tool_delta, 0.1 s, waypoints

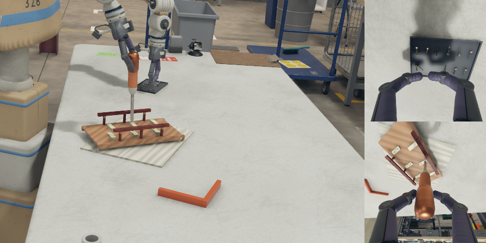R -103 516 1777, 40 92 -5, 12 0 99, 29, tips 0 -24 145, 0 22 145. L -47 708 2226, -2 100 -7, 22 7 97, 9, tips 0 13 130, 0 -12 130. Base. Camera 739, 3 36 93, 100 -9 0

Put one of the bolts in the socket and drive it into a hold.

R500500501500500500486t500524490i500467483 L500500500500500500499t500500500i500500500 B500500500
